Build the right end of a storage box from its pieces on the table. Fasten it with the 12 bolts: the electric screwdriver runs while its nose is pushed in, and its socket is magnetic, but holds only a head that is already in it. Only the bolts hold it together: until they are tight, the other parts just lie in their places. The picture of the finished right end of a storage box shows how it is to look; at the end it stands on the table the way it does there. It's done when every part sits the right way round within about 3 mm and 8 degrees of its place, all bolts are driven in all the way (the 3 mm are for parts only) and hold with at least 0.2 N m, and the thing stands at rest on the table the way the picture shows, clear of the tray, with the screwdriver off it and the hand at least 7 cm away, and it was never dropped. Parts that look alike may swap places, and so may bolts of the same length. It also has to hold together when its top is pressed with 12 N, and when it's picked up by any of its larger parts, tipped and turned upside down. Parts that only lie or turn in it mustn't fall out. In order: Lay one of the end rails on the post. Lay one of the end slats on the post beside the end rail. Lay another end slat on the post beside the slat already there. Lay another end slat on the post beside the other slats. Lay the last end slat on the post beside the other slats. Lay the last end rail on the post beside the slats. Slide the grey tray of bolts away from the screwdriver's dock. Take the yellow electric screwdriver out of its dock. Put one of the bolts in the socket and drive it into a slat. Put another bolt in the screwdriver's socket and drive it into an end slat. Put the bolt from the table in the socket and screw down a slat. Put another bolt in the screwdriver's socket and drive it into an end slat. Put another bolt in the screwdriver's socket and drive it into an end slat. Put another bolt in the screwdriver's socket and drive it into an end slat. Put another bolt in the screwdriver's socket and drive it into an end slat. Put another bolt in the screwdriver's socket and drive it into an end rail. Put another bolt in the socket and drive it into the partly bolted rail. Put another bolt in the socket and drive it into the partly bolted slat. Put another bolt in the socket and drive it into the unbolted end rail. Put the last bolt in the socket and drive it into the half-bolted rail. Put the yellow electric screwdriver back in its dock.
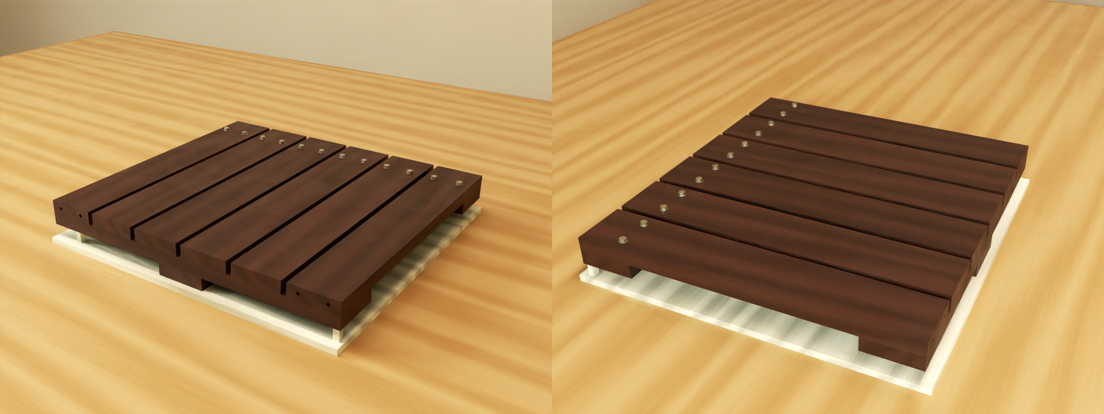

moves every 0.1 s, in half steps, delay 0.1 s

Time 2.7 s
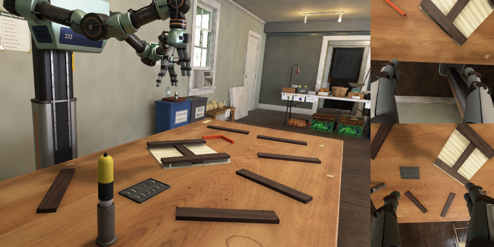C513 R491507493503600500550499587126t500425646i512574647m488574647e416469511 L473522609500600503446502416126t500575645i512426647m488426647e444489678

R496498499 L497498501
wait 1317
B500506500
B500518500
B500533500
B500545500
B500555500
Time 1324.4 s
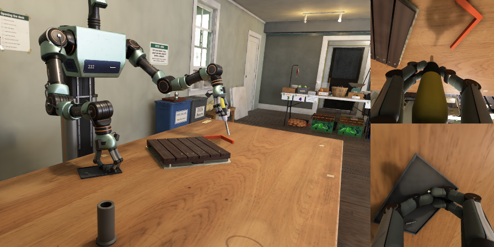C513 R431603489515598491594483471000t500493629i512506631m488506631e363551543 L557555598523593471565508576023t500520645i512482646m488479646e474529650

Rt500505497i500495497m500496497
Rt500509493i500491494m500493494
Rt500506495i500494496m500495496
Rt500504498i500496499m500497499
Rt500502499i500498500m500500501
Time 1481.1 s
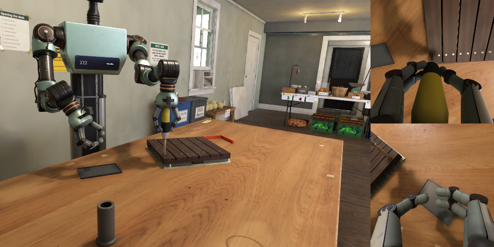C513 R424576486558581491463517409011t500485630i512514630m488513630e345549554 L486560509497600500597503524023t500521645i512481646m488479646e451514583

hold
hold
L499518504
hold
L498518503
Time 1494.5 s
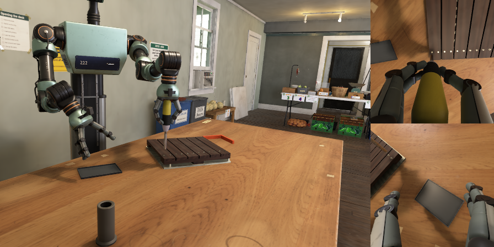C513 R425576486558581492465517408126t500424646i512574647m488573647e346549554 L487552507496600500596504528023t500520645i512482646m488479646e453509581

R548426501491438496500i500488500m500488500 L501498506495440511500
R557412502488428492500t500510500i500489500m500489500 L501498506496426517500
R557410504488428489500t500507500i500489500m500489500 L501500506497420519500
R556412506488430485500t500506500i500489500m500489500 L499498504498420521500
R552412508488432482500t500506500i500489500m500489500 L493498503501422520500
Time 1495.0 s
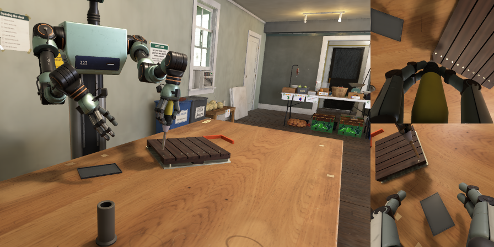C513 R438555487559578521524507403100t500440646i512557647m488556647e362531535 L488553510485598491560516579023t500520645i512482646m488479646e457512584

R540430508491446484500t500506499i500489500m500489500 L492496502503422521500
R528452504494464487500t500507499i500489500m500488500 L488498499505420525500
R512476503497482493500t500508500i500489500m500489500 L488498497508422527500
Rt500509500i500495500m500495500 L487498494511424527500
Rt500509500i500495500m500496500 L481498492513424528500
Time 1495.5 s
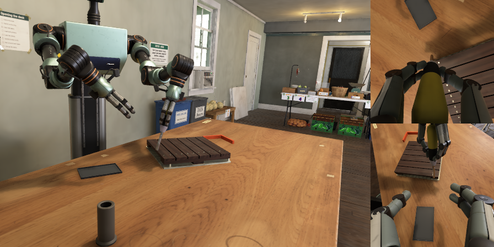C513 R446542488557573538558497418074t500450646i512541647m488540647e369518528 L485554511473595482489516598023t500520645i512482646m488479646e459514587

Rt500509500 L477498492513422530500
R499498502t500499500i500499500m500499500 L473498489517424533500
Rt500504499i500494499m500494499 L473498489519426532500t500480492
Rt500512498i500488498m500488498 L471498486521428533500
Rt500522497i500482497m500483497 L466498482523426537500
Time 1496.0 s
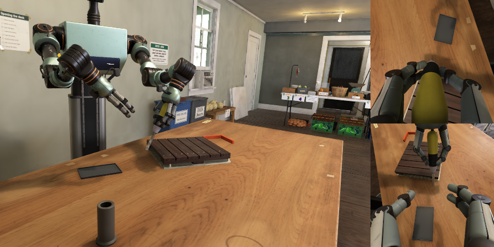C513 R446542488557573537557497418061t500457645i512536647m488536646e369518528 L477554509462589474428490569023t500520645i512482646m488479646e459517588

Rt500502500i500503500m500503500 L462498482525428538500
Rt500495501 L462500482525432538500
Rm500511502 L460500481528432540500
L458500477532430543500
L459498475532434543500
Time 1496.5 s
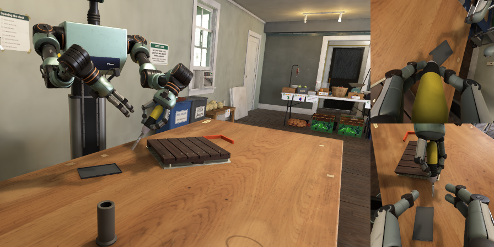C513 R446542488557573537557497418055t500463645i512536646m488535646e369518528 L465554503450580467414450507023t500520645i512482646m488479646e457519588

L462498477530440542500
L469498484524454533500
L478498490516470523500
L488496497509484511500
hold
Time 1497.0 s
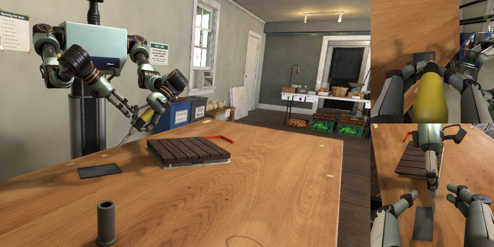C513 R446542488557573537557497418057t500462645i512537646m488536647e369518528 L457553496443573462438431463023t500520645i512482646m488479646e455520588

hold
hold
hold
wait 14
R503502507
R511510512
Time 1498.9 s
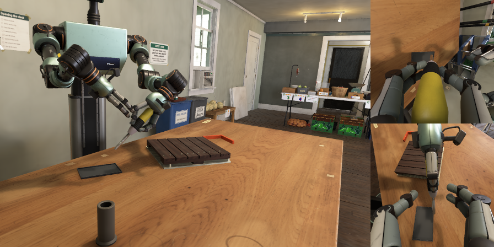C513 R447542488557573537557497418057t500462645i512537646m488536647e369518528 L456553496443573462440431460023t500520645i512482646m488479646e454520588

R520522521
R531534525499500502500
R533538527
R528532523
R521526519
